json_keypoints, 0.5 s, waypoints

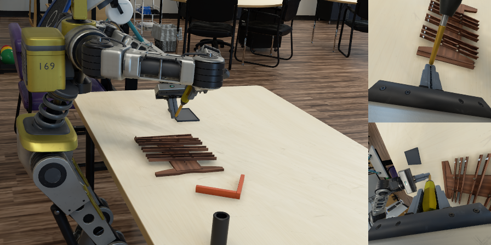R 429 12 958, 1 64 -77, 0 -77 -64, 31. L 426 134 829, 0 -60 -80, -100 0 0, 2. Base. Camera -263 -1587 1481, 37 86 -34, 93 -37 7
{"right": {"points": [428.3, -65.2, 1049.9, 429.6, 31.2, 974.1, 429.4, -7.5, 941.6]}, "left": {"points": [426.4, 206.2, 924.8, 415.7, 133.7, 829.2, 437.3, 133.7, 829.2]}, "base": [0.0, 0.0, 0.000]}

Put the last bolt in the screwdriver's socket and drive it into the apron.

{"right": {"points": [428.4, -66.4, 1051.0, 429.6, 26.2, 972.0, 429.4, -5.0, 945.9]}, "left": {"points": [426.0, 200.2, 932.6, 416.2, 127.4, 837.2, 436.2, 127.4, 837.2]}, "base": [-0.5, 0.0, 0.000]}
